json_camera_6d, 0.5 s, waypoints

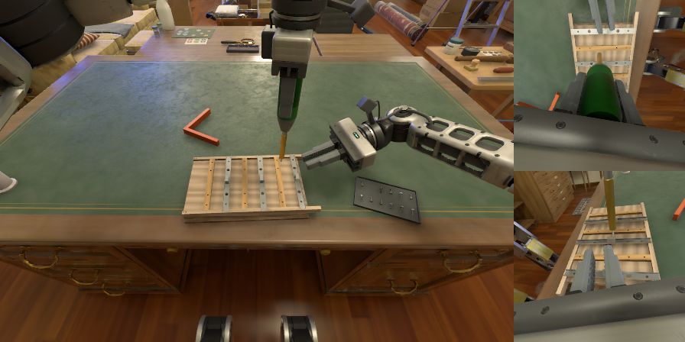R 118 -24 479, -92 37 9, -25 -78 58, 14. L 54 -121 379, 1 64 77, -21 75 -63, 38. Base. Head 0 50. Camera 456, 0 -64 -77
{"right": {"position": [0.118, -0.024, 0.479], "rotation": [-0.283, -0.510, -0.812, -0.255, -0.777, 0.576], "gripper": 0.014}, "left": {"position": [0.054, -0.121, 0.379], "rotation": [0.979, 0.153, -0.137, -0.205, 0.750, -0.629], "gripper": 0.038}, "base": [0.000, 0.000, 0.000], "head": [-0.002, 0.872]}

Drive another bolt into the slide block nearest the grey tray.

{"right": {"position": [0.165, -0.007, 0.480], "rotation": [-0.469, -0.234, -0.851, -0.439, -0.775, 0.455], "gripper": 0.017}, "left": {"position": [0.053, -0.118, 0.422], "rotation": [0.979, 0.153, -0.138, -0.206, 0.750, -0.629], "gripper": 0.000}, "base": [0.000, 0.000, 0.000], "head": [-0.001, 0.872]}
